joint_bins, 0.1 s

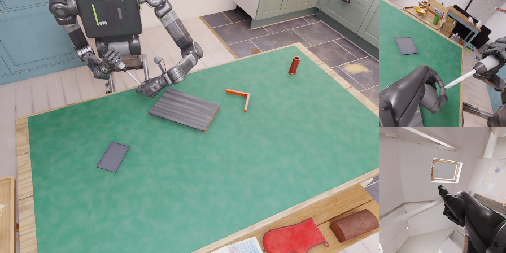R joints -15 -1 -27 117 145 -46 -44, 263 36 1097, -20 75 63, 88 -14 45, 0, tips 64 96 80, 22 38 69, 5 37 69, -11 34 67, -28 42 72. L joints 29 33 -24 98 95 -92 16, 346 107 913, -74 -44 -51, -62 73 28, 0, tips 18 -41 106, 19 -53 107, 7 -45 62, -10 -43 56, -22 -42 51. Torso joints 309. Base. Camera 1406 170 1826, -64 11 -76, 16 99 1

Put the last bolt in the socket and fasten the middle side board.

128 128 128 128 128 128 128 0 128 128 128 128 128 128 128 128 128 128 128 128 128 128 128 128 128 128 128 128 128 128 0 128 128 128 128 128 128 128 128 128 128 128 128 128 128 128 128 128 128 128
